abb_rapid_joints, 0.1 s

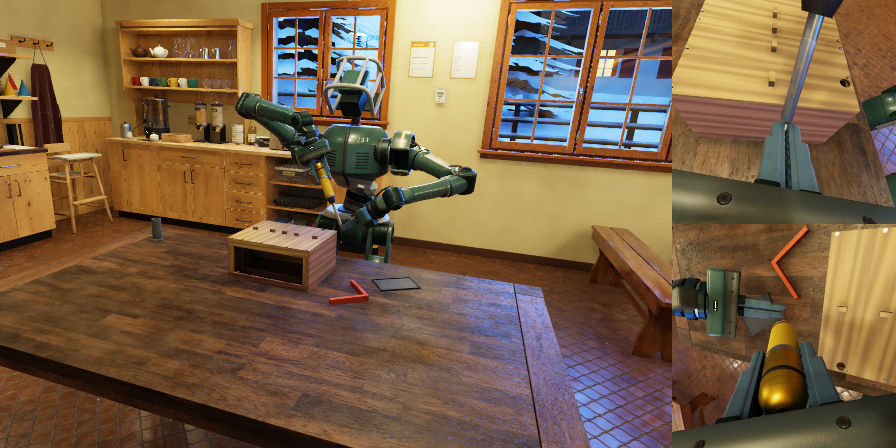R joints 125 27 -110 104 -55 55 54, 426 9 1124, 8 44 -89, 24 -88 -41, 31. L joints 74 52 -86 97 -51 58 -74, 442 100 963, -14 -79 -60, -98 18 0, 2. Torso joints 413. Base. Camera 1799 502 1369, -92 -29 -27, -32 95 5
T_ROB_R: MoveAbsJ [125.0,27.4,-109.7,104.3,-54.8,55.2,54.0], vmax, fine, tool0;
T_ROB_R: g_MoveTo 30.8;
T_ROB_L: MoveAbsJ [73.6,52.1,-85.9,97.2,-50.6,57.6,-73.5], vmax, fine, tool0;
T_ROB_L: g_MoveTo 1.7;
Set_torso [413.5];
Set_base [0.0,0.0,0.0];

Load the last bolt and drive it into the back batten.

T_ROB_R: MoveAbsJ [123.3,27.7,-107.9,104.0,-56.4,56.4,41.8], vmax, fine, tool0;
T_ROB_R: g_MoveTo 0.3;
T_ROB_L: MoveAbsJ [73.5,52.1,-85.9,97.1,-50.5,57.5,-73.7], vmax, fine, tool0;
T_ROB_L: g_MoveTo 0.4;
Set_torso [414.6];
Set_base [-0.1,-0.1,0.0];
